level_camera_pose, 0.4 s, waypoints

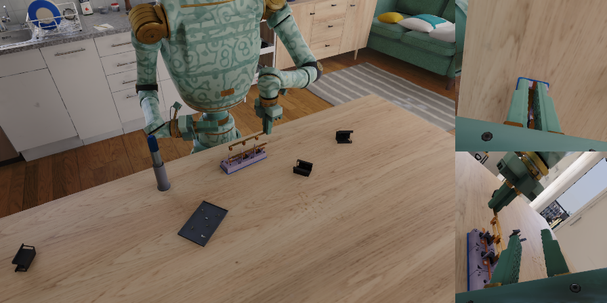R -76 592 877, 100 0 1, 1 -87 -50, 26. L 119 661 941, 0 100 1, 51 1 -86, 9. Base. Camera 1517, -3 63 78, 100 5 0
R481648469600500501501413450026 L530665485500600501551501414009 B500500500

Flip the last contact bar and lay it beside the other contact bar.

L530667485500600501551501414000
